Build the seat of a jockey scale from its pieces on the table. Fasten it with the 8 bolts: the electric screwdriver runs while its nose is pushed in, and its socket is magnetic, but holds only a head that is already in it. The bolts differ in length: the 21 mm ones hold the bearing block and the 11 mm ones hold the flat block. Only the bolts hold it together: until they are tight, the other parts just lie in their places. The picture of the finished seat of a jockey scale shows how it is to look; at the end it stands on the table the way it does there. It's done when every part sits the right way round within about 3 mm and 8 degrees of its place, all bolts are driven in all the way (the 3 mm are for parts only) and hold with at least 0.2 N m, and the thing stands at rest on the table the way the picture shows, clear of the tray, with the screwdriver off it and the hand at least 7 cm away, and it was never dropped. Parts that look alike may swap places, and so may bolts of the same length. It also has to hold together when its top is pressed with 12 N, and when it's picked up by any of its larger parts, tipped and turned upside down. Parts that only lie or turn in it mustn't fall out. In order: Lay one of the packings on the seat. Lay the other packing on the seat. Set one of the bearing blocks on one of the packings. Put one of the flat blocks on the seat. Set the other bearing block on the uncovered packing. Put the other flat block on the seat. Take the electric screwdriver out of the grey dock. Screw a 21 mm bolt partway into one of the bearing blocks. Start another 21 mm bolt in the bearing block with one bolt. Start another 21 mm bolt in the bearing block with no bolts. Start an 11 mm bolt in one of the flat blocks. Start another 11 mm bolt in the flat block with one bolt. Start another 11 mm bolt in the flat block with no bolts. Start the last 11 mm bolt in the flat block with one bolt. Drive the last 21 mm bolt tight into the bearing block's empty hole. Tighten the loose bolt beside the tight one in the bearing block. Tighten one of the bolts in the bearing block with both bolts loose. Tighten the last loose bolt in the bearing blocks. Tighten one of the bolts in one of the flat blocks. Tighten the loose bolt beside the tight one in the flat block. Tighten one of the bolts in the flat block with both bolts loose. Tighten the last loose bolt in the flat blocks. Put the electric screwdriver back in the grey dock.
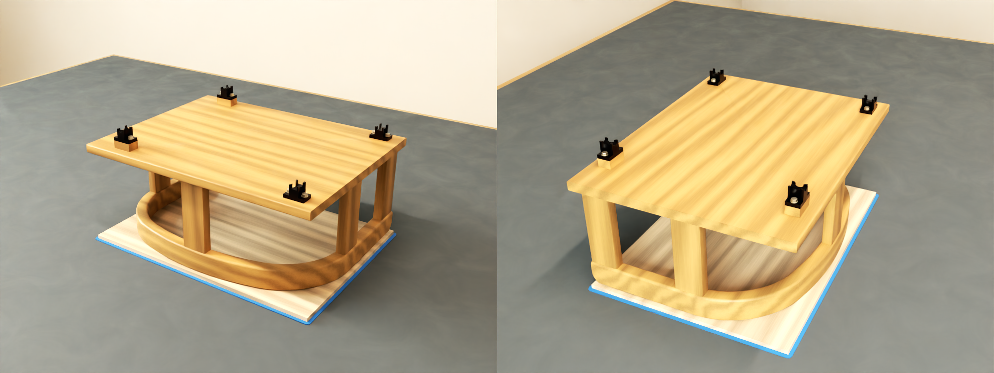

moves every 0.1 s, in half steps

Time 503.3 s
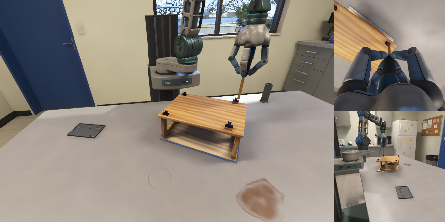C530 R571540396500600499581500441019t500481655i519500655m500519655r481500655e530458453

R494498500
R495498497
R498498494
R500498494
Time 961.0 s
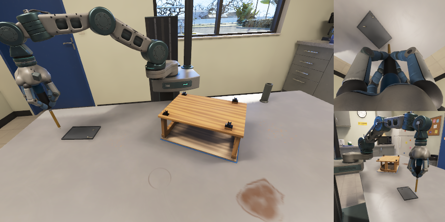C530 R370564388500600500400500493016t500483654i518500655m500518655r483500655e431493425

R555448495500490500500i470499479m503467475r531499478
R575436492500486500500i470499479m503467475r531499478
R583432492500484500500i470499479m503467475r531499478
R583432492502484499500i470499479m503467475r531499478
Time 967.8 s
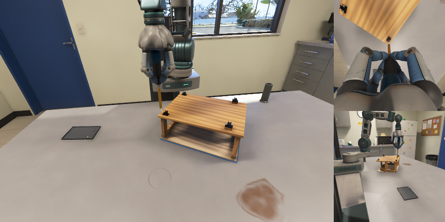C530 R488537376500600500439500420016t500483654i517500655m500518655r483500655e511463444

Ri470499479m503467474r531499478
Ri470499479m503467474r531499478
Ri470499479m503467474r531499478
Ri470499479m503467474r531499478
Ri470499479m503467474r531499478
Ri470499479m503467474r531499478
Ri470499479m503467474r531499478
Ri470499479m503467474r531499478
Ri470499479m503467474r531499478
Ri470499479m503467474r531499478
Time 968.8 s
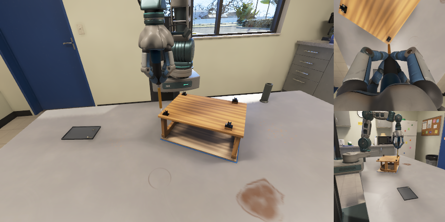C530 R488537376500600500439500420016t500483654i517500655m500518655r483500655e511463444

Ri470499479m503467474r531499478
Ri470499479m503467474r531499478
R502498501i470499479m503467474r531499478
R507498504i470499479m503467474r531499478
R510498508i470499479m503467474r531499478
R513500511i470499479m503467474r531499478
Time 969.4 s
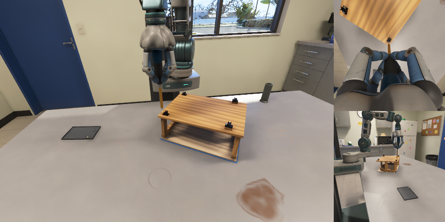C530 R489537376500600500439500420016t500483654i517500655m500518655r483500655e512463445

R511502509i470499479m503467474r531499478
R505506505i470499479m503467474r531499478
R501510502i470499479m503467474r531499478
R500512500i470499479m503467474r531499478
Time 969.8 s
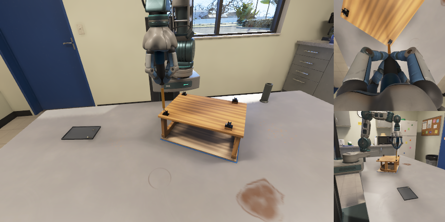C530 R491539378500600500439500421016t500483654i517500655m500518655r483500655e513463446

R500510500i470499479m503467474r531499478
R500506500i470499479m503467474r531499478
Ri470499479m503467474r531499478
R500500500i470499479m503467474r531499478
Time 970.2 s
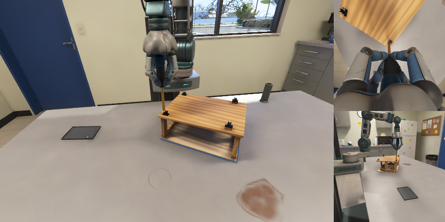C530 R491541378500600500439500421016t500483654i517500655m500518655r483500655e513463445

Ri470499479m503467474r531499478
Ri470499479m503467474r531499478
Ri470499479m503467474r531499478
Ri470499479m503467474r531499478
R498498501i470499479m503467474r531499478
Ri470499479m503467474r531499478
R498500501i470499479m503467474r531499478
R498502501i470499479m503467474r531499478
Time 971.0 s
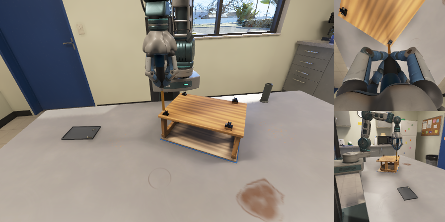C530 R490541378500600500439500420016t500483654i517500655m500518655r483500655e512463445

R498502501i470499479m503467474r531499478
R498502501i470499479m503467474r531499478
R500502500i470499479m503467474r531499478
R500504500i470499479m503467474r531499478
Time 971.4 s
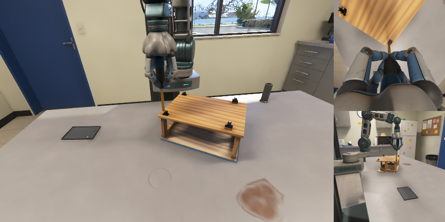C530 R490542378500600500439500420016t500483654i517500655m500518655r483500655e512463445

Ri470499479m503467474r531499478
R501502502i470499479m503467474r531499478
R501502502i470499479m503467474r531499478
Ri470499479m503467474r531499478
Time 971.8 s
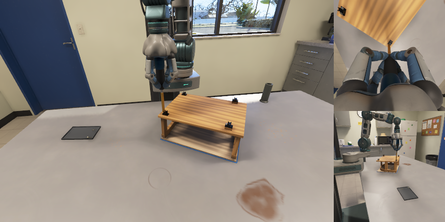C530 R490543378500600500439500420016t500483654i517500655m500518655r483500655e512463445

Ri470499479m503467474r531499478
Ri470499479m503467474r531499478
Ri470499479m502467474r531499478
Ri470499479m502467474r531499478
Ri470499479m502467474r531499478
Ri470499479m502467474r531499478
Ri470499479m502467474r531499478
R500500500i470499479m502467474r531499478
Ri470499479m502467474r531499478
Ri470499479m502467474r531499478
Ri470499479m502467474r531499478
R499500498i470499479m502467474r531499478
Ri470499479m502467474r531499478
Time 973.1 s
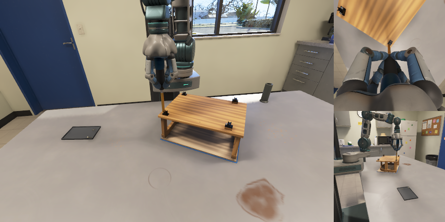C530 R490543378500600500439500420016t500483654i517500655m500518655r483500655e512463445

Ri470499479m502467474r531499478
Ri470499479m502467475r531499478
Ri470499479m502467475r531499478
Ri470499479m502467474r531499478
Ri470499479m502467474r531499478
R502500499i470499479m502467474r531499478
Ri470499479m502467475r531499478
Rm502467475r531499478
R501500502m502467475r531499478
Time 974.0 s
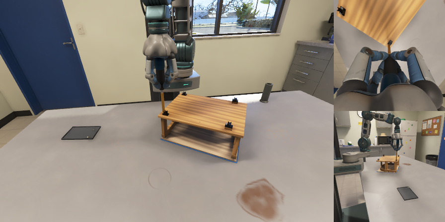C530 R490543377500600500439500421016t500483654i517500655m500518655r483500655e512463445

R499500502m502467475r531499478
Ri470499479m502467474r531499478
R496500499i470499479m502467474r531499478
R497500497i470499479m502467474r531499478
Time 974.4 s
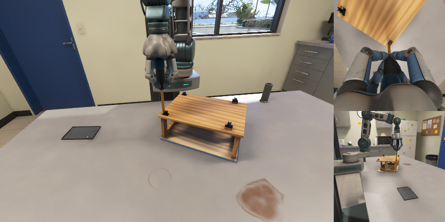C530 R490543378500600500439500420016t500483654i517500655m500518655r483500655e512463445

Ri470499479m502467474r531499478
R501500498m502467475r531499478
R504500499m502467475r531499478
R504500501m502467475r531499478
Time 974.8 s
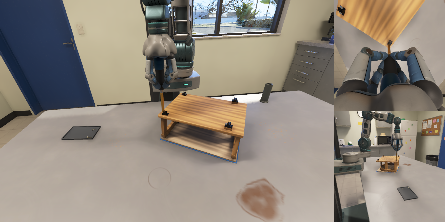C530 R490543377500600500439500421016t500483654i517500655m500518655r483500655e512463444

R503500503t501518490m502467475r531499478
R499500504t501518490m502467475r531499478
R495500504i470499479m502467474r531499478
R494500502i470499479m502467474r531499478
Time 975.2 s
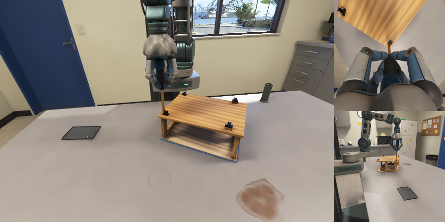C530 R490543378500600500439500420016t500483654i518500655m500518655r483500655e512463445

R495500497i470499479m502467474r531499478
Ri470499479m502467474r531499478
R501500496i470499479m502467474r531499478
R503500495i470499479m502467474r531499478
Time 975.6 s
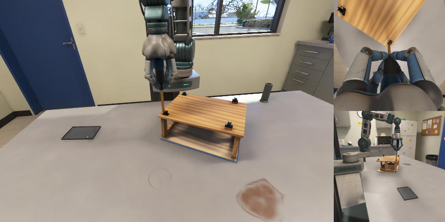C530 R490543377500600500439500421016t500483654i517500655m500518655r483500655e512463444

R505500496m502467475r531499478
R504500501m502467475r531499478
R501500502m502467475r531499478
Rm502467475r531499478
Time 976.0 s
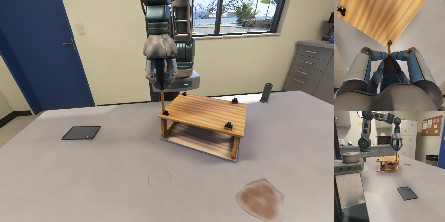C530 R490543377500600500439500420016t500483654i517500655m500518655r483500655e512463444

R498500501i470499479m502467474r531499478
Ri470499479m502467474r531499478
Ri470499479m502467474r531499478
Rm502467475r531499478
Rm502467475r531499478
R500504500m502467475r531499478
R500506500t501518489i470499479m502467474r531499478
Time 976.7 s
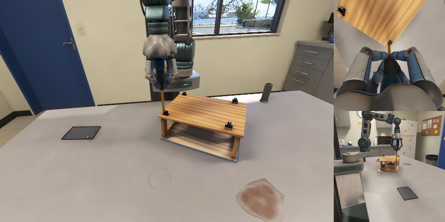C530 R490543378500600500439500421016t500483654i517500655m500518655r483500655e512463445

R500508500i470499479m502467474r531499478
R500508500m502467475r531499478
R500508500i470499480m502467475r531499478
Ri470499480m502467475r531499478
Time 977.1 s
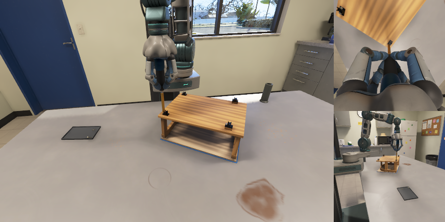C530 R490544378500600500439500421016t500483654i517500655m500517655r483500655e512463444

Ri470499480m502467475r531499478
Rm502467475r531499478
Rm502467475r531499478
Rm502467475r531499478
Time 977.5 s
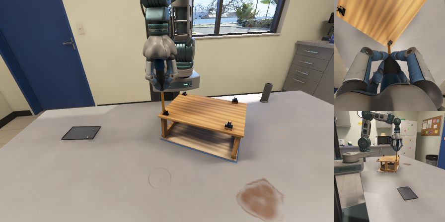C530 R490544378500600500439500420016t500483654i517500655m500517655r483500655e512463444

Rm502467475r531499478
Rm502467475r531499478
Rm502467475r531499478
Rm502467475r531499478
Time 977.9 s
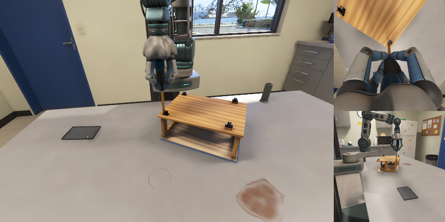C530 R490544378500600500439500420016t500483654i517500655m500517655r483500655e512463444

Rm502467475r531499478
Rm502467475r531499478
Rm502467475r531499478
Rm502467475r531499478
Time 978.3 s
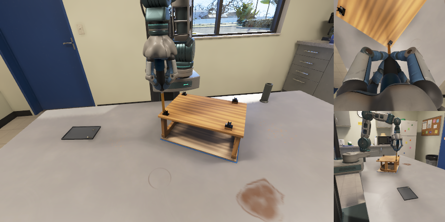C530 R490544378500600500439500420016t500483654i517500655m500517655r483500655e512463444

Rm502467475r531499478
Rm502467475r531499478
Ri470499479m502467475r531499478
Ri470499479m502467475r531499478
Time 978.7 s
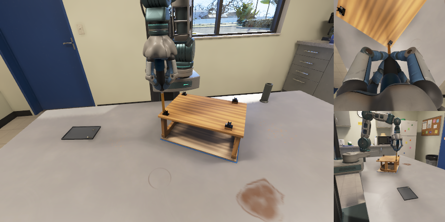C530 R490544378500600500439500420016t500483654i517500655m500517655r483500655e512463444

R499506498i470499480m502467475r531499478
Ri470499480m502467475r531499478
Ri470499479m502467475r531499478
Ri470499479m502467475r531499478
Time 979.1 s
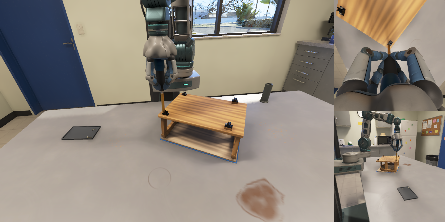C530 R490544378500600500439500420016t500483654i517500655m500517655r483500655e512463444

Ri470499479m502467475r531499478
Ri470499479m502467475r531499478
Ri470499480m502467475r531499478
Ri470499479m502467475r531499478
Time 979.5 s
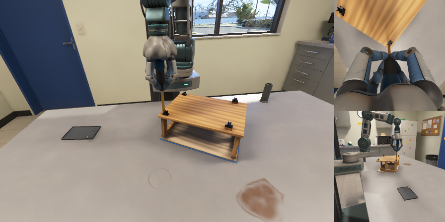C530 R490544378500600500439500420016t500483654i517500655m500517655r483500655e512463444

Ri470499479m502467475r531499478
Ri470499479m502467475r531499478
Ri470499479m502467475r531499478
Ri470499479m502467475r531499478
Ri470499479m502467475r531499478
Ri470499479m502467475r531499478
Ri470499479m502467475r531499478
Ri470499479m502467475r531499478
Ri470499479m502467475r531499478
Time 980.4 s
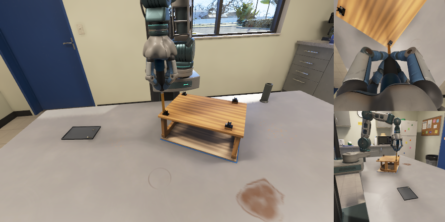C530 R490544378500600500439500420016t500483654i517500655m500517655r483500655e512463444

R499500498i470499479m502467475r531499478
R499494498i470499479m502467475r531499478
R498486499i470499479m502467475r531499478
R498478499i470499479m502467475r531499478
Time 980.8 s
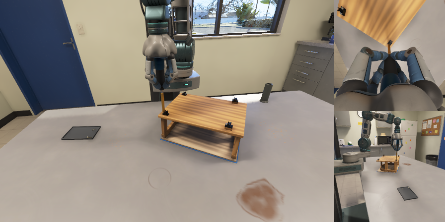C530 R490542377500600500439500421016t500483654i517500655m500518655r483500655e512463444

R498474501i470499479m502467475r531499478
R501480502i470499480m502467475r531499478
Ri470499480m502467475r531499478
Ri470499479m502467475r531499478
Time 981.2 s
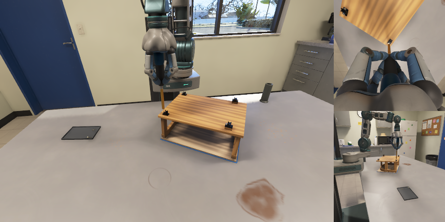C530 R490539377500600500439500420016t500483654i517500655m500518655r483500655e512463445

Ri470499479m502467475r531499478
Ri470499479m502467475r531499478
Ri470499479m502467475r531499478
Ri470499480m502467475r531499478
Ri470499480m502467475r531499478
Ri470499479m502467475r531499478
Ri470499479m502467475r531499478
Ri470499479m502467475r531499478
Ri470499479m502467475r531499478
Ri470499479m502467475r531499478
Ri470499479m502467475r531499478
Ri470499480m502467475r531499478
Ri470499480m502467475r531499478
Ri470499479m502467475r531499478
Ri470499479m502467475r531499478
Ri470499479m502467475r531499478
Ri470499479m502467475r531499478
Ri470499479m502467475r531499478
Ri470499479m502467475r531499478
Ri470499479m502467475r531499478
Ri470499479m502467475r531499478
Ri470499480m502467475r531499478
Ri470499480m502467475r531499478
Ri470499479m502467475r531499478
Ri470499479m502467475r531499478
Ri470499479m502467475r531499478
Ri470499479m502467475r531499478
Ri470499479m502467475r531499478
Ri470499479m502467475r531499478
Ri470499479m502467475r531499478
Ri470499479m502467475r531499478
Ri470499479m502467475r531499478
Ri470499480m502467475r531499478
Ri470499480m502467475r531499478
Ri470499479m502467475r531499478
Ri470499479m502467475r531499478
Ri470499479m502467475r531499478
Ri470499479m502467475r531499478
R498496501i470499479m502467475r531499478
R494494502500502500500i470499479m502467475r531499478
R480494503500506500500i470499479m502467475r531499478
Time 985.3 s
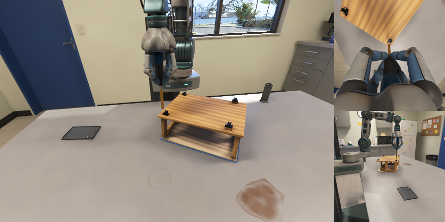C530 R489539378500600500438500421016t500483654i517500655m500518655r483500655e512463445

R460498507500510500500i470499479m502467475r531499478
R437510511500516500500i470499479m502467475r531499478
R417524514500520500500i470499479m502467475r531499478
R409530516500522500500i470499479m502467475r531499478
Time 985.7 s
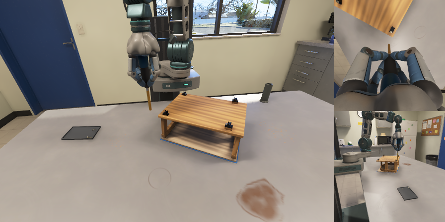C530 R474542380500600500429500430016t500483654i517500655m500518655r483500655e507463444

R407530515500522500500i470499479m502467475r531499478
R407530515i470499480m502467475r531499478
R406534513501496502500i470499480m502467475r531499478
R406534513501476502500i470499479m502467475r531499478
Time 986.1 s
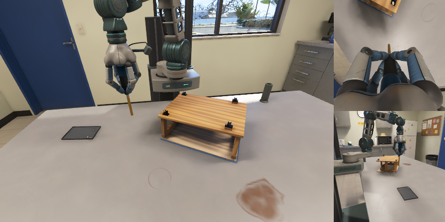C530 R454550384500600501427500432016t500483654i517500655m500518655r483500655e497464439

R406532513498462501500i470499479m502467475r531499478
R405534516498454501500i470499479m502467475r531499478
R405536516501450502500i470499480m502467475r531499478
R409534515501448502500i470499480m502467475r531499478
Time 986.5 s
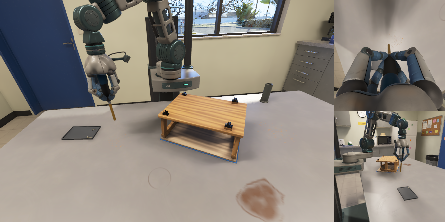C530 R433558387500600501455500411016t500483654i517500655m500518655r483500655e483466434

R409532515500448500500i470499479m502467475r531499478
R409534515498448501500i470499479m502467475r531499478
R409536515499446502500i470499479m502467475r531499478e433526483
R411536514501446502500i470499480m502467475r531499478
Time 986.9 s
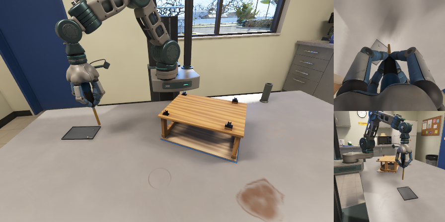C530 R413566390500600500493500400016t500483654i517500655m500518655r483500655e468471431

R419536514500450500500i470499480m502467475r531499478
R432534510498462501500i470499480m502467475r531499478
R454528506499474502500i470499479m502467475r531499478
R478516502499486502500i470499479m502467475r531499478
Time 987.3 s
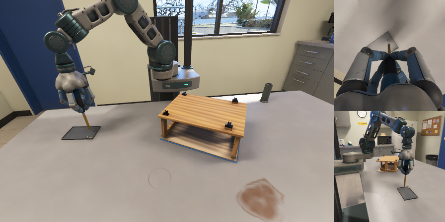C530 R400573392500600500519500402016t500483654i517500655m500518655r483500655e455476429

R494506500i470499480m502467475r531499478
R498502501i470499480m502467475r531499478
Ri470499480m502467475r531499478
Ri470499479m502467475r531499478
Ri470499479m502467475r531499478
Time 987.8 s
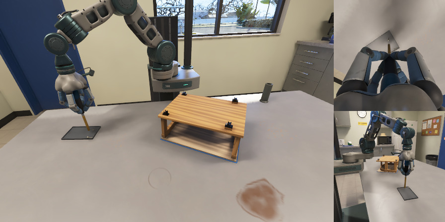C530 R400574392500600500520500402016t500483654i517500655m500518655r483500655e454477428

R502496499500498500500i470499479m502467475r531499478
Ri470499480m502467475r531499478
R500498500i470499480m502467475r531499478
Ri470499479m502467475r531499478
Ri470499479m502467475r531499478
Ri470499479m502467475r531499478
Ri470499480m502467475r531499478
Ri470499480m502467475r531499478
Ri470499479m502467475r531499478
Ri470499479m502467475r531499478
Ri470499479m502467475r531499478
Ri470499480m502467475r531499478
Ri470499480m502467475r531499478
Ri470499479m502467475r531499478
Ri470499479m502467475r531499478
Ri470499479m502467475r531499478
Ri470499479m502467475r531499478
Ri470499479m502467475r531499478
Ri470499479m502467475r531499478
Ri470499479m502467475r531499478
Ri470499479m502467475r531499478
Ri470499479m502467475r531499478
Ri470499479m502467475r531499478
Ri470499479m502467475r531499478
Ri470499479m502467475r531499478
Ri470499479m502467475r531499478
Ri470499479m502467475r531499478
Ri470499479m502467475r531499478
Ri470499479m502467475r531499478
Ri470499479m502467475r531499478
Ri470499479m502467475r531499478
Ri470499479m502467475r531499478
Ri470499479m502467475r531499478
Ri470499479m502467475r531499478
R501498502i470499479m502467475r531499478
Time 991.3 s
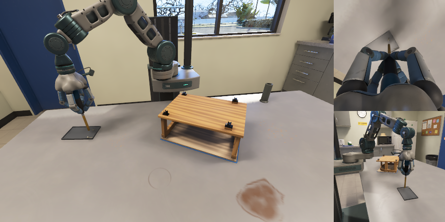C530 R400574392500600500521500402016t500483654i517500655m500518655r483500655e454476428

R504500505i470499479m502467475r531499478
R505500511i470499479m502467475r531499478
R509502518i470499479m502467475r531499478
R512506520i470499479m502467475r531499478
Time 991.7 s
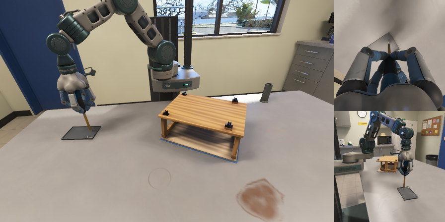C530 R401574394500600500521500402016t500483654i517500655m500518655r483500655e455476429

R508506512i470499479m502467475r531499478
R504504505i470499479m502467475r531499478
Ri470499479m502467475r531499478
Ri470499479m502467475r531499478
